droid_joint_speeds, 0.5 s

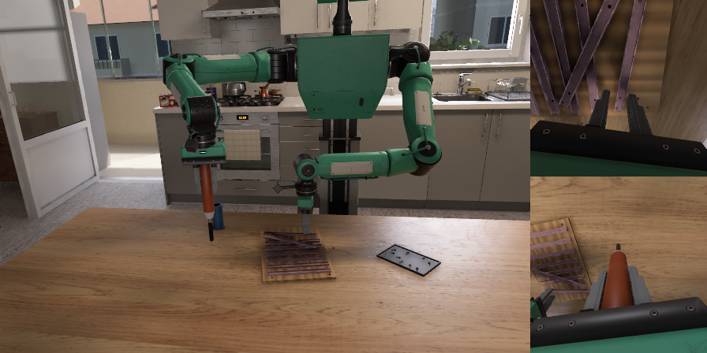R joints 93 47 -105 79 -85 79 20, 678 -361 251, -2 -1 -100, 21 -98 0, 29. L joints 46 2 -80 84 -135 91 -14, 466 -111 39, 0 0 -100, -100 0 0, 25. Torso joints 731. Base. Camera 1617 -32 606, -93 -17 -32, -17 99 -4

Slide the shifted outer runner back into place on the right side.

[0.00, 0.00, 0.00, 0.00, 0.00, 0.00, 0.00, 1.00, -0.03, 0.00, -0.03, -0.03, -0.03, -0.05, 0.01, 0.77, 0.000, 0.000, 0.000, 0.000]
